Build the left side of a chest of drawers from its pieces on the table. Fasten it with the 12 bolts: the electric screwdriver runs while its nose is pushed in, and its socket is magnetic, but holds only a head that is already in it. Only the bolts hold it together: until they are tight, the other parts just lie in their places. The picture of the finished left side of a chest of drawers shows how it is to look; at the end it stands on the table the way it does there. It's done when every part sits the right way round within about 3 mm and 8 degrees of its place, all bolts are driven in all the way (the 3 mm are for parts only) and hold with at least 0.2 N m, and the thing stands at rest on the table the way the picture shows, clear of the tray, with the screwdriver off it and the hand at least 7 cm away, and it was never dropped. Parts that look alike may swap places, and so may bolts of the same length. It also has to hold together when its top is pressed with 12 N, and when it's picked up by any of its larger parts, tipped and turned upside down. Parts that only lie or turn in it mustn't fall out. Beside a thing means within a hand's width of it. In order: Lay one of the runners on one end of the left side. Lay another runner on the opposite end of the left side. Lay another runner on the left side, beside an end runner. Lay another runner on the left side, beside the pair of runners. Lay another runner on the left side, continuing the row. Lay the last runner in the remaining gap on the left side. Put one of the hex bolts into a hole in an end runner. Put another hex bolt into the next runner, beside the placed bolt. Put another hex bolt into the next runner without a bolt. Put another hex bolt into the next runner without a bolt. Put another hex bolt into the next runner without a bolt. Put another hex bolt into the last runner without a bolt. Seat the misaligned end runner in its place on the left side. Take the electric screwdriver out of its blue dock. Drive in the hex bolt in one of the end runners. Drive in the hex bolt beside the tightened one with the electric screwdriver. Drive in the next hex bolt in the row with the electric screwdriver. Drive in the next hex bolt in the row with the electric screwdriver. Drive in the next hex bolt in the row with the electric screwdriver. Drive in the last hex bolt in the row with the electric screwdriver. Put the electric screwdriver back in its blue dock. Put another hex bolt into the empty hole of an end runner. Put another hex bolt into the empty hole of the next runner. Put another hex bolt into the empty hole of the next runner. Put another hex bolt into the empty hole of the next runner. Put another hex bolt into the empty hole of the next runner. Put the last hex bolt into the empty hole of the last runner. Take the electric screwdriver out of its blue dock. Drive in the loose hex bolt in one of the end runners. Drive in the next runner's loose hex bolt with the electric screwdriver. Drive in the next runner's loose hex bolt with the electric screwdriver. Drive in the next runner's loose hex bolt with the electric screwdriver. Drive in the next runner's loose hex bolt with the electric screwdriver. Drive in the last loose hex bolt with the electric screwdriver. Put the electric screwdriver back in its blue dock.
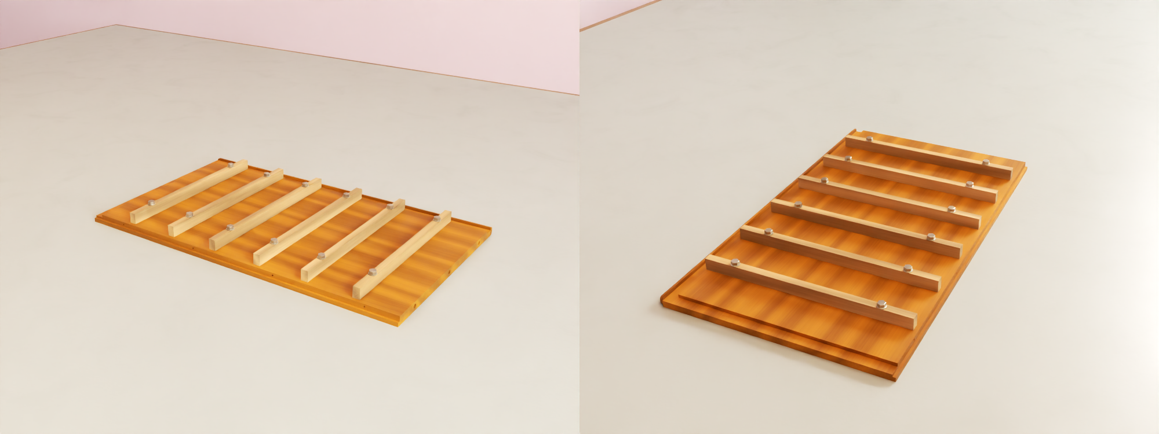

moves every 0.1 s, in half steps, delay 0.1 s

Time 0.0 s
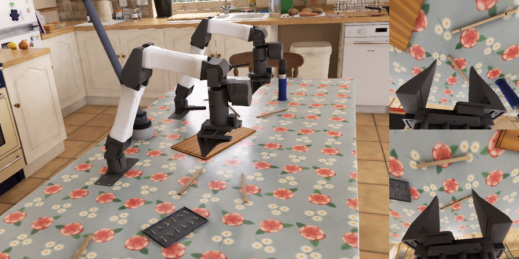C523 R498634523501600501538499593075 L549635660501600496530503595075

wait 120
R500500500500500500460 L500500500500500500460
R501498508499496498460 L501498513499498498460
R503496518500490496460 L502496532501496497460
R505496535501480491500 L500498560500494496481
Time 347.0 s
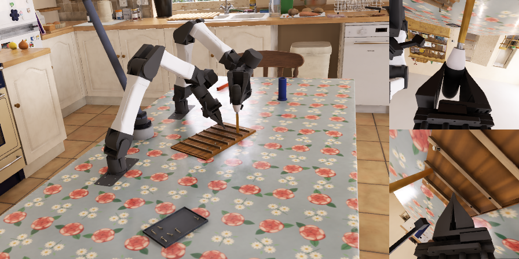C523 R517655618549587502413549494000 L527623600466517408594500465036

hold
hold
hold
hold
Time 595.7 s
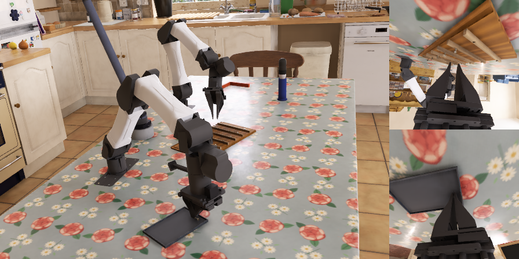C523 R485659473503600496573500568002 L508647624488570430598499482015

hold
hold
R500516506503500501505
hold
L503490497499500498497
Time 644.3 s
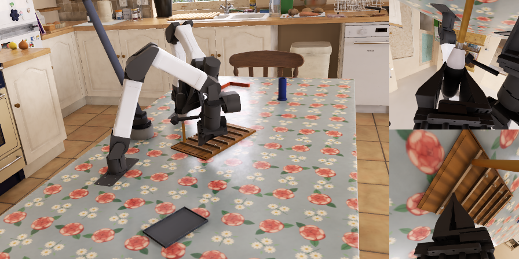C523 R491655579495593537488463592000 L474623588430517431570500429036

L498612544
hold
L498614544
hold
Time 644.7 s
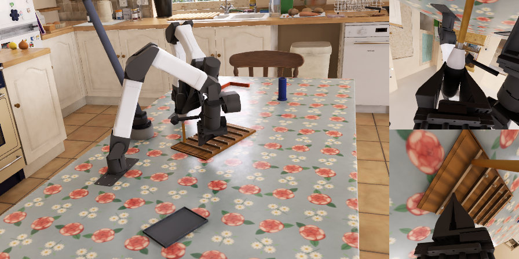C523 R491655579495593537488463592000 L474624588430517431570500429036

hold
hold
L498614544551486514500
hold
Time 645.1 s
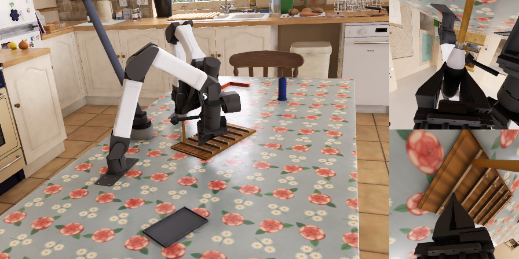C523 R491655579495593537488463592000 L474624588430517431570501429036

hold
hold
hold
hold
hold
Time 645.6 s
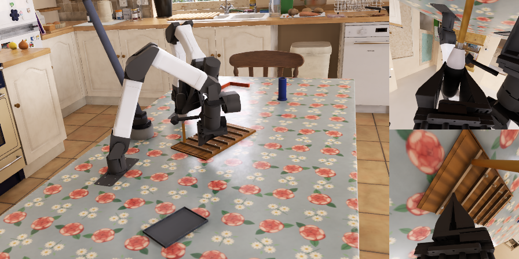C523 R491655579495593537488463592000 L474624588430517431570501429036

hold
hold
hold
hold
hold
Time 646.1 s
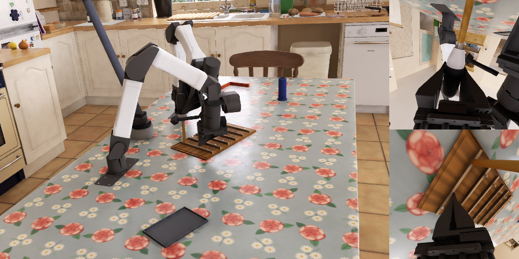C523 R491655579495593537488463592000 L474624588430517431570501429036

hold
L498606539546488514500
L500584528537490511500
L503558518526494507500
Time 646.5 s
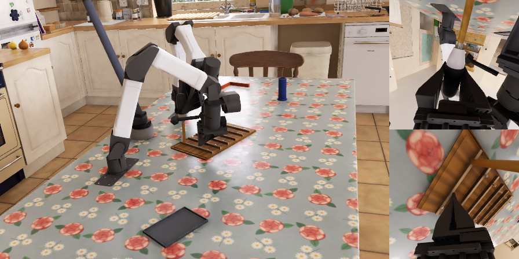C523 R491655579495593537488463592000 L474624588430517431570501429036

L504534509515496505500
L503510503505500502500
L502490499497500499500
L500480496494500496500
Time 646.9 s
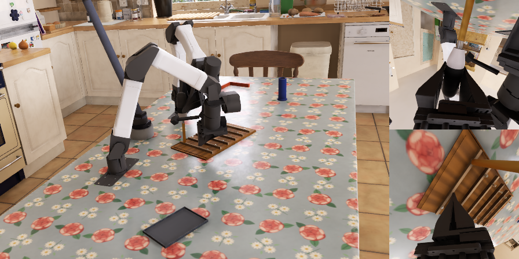C523 R491655579495593537488463592000 L474623588429516432569500428036

L505480496
L505480496
hold
hold
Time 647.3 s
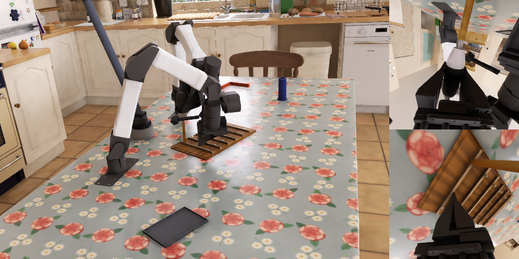C523 R491655579495593537488463592000 L474623588429516432569500428036

hold
L504476494491500495500
L505470491489498494500
L505456490484500491500
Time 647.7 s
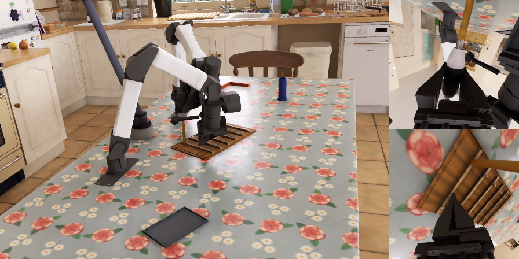C523 R491655579495593537488463592000 L474623588429516432569500428036

L507438486477502490500
L502422484471504486500
L502406484466508485500
L506396483464506484500
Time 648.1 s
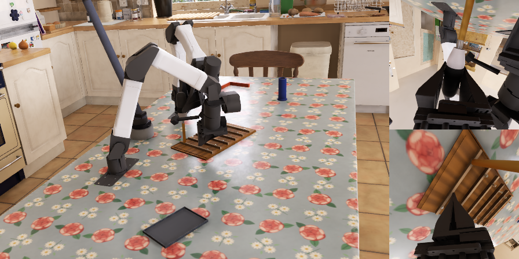C523 R491655579495593537488463592000 L474622588429516432569500428036

L502400484
L502424493475504491500
L499450498487504494500
L499462498492504497500
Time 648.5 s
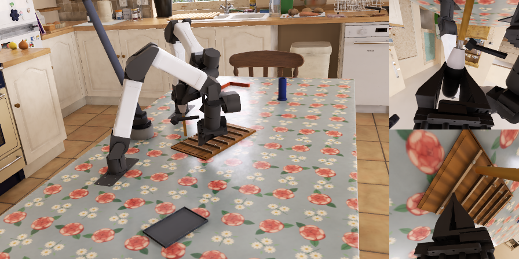C523 R491655579495593537488463592000 L474614587429514431569493428036

L503464497492502497500
L502462495490502495500
hold
hold
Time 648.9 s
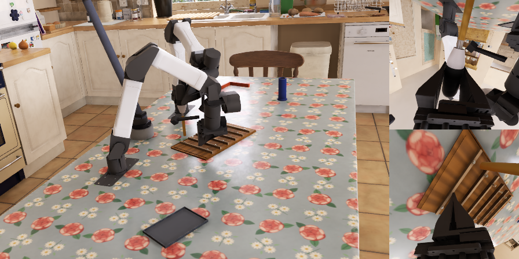C523 R491655579495593537488463592000 L474615588429516432569497427036

hold
hold
hold
hold
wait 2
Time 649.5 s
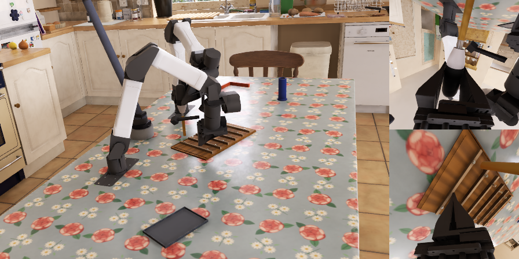C523 R491655579495593537488463592000 L474615588429516432569497427036

hold
hold
L506460493484500493500
L509460501487498494500
L515460511488494496500
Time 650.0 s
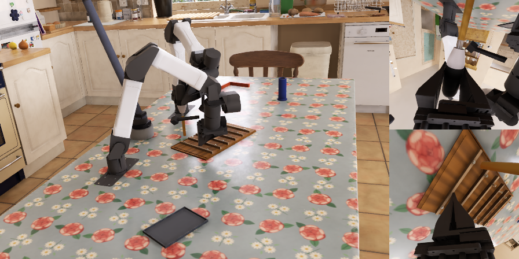C523 R491655579495593537488463592000 L474615588429516431569497428036

L528456523488490496500
L540458530490484497500
L547460531490482497500
L542466531492482497500
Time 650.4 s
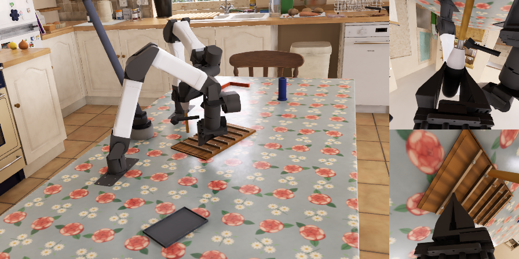C523 R491655579495593537488463592000 L479613592435516426575498434036

L530472522491486495500
L518478512490490495500
L503490503490496497500
L496496495492502497500
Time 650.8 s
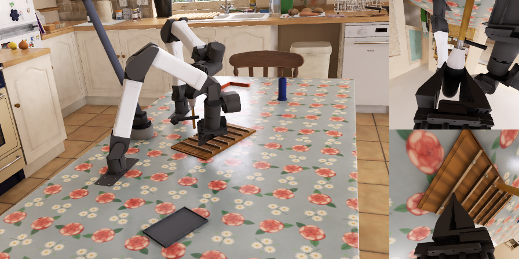C523 R491655579495593537488463592000 L484613596442516420581499441036

L494490491
L496488491
hold
L495488493
